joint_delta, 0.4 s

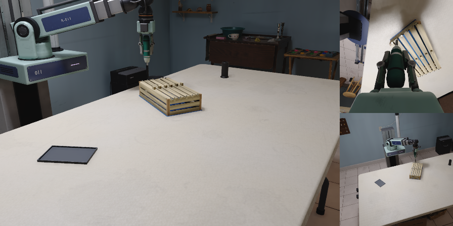R joints -32 104 36 36 1 -104 97, 486 276 209, -2 1 -100, 90 43 -1, 30. Torso joints 580. Base. Camera 1405 -873 449, -53 77 -35, 82 57 -1

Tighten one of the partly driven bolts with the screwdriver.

R501494499499504503500470
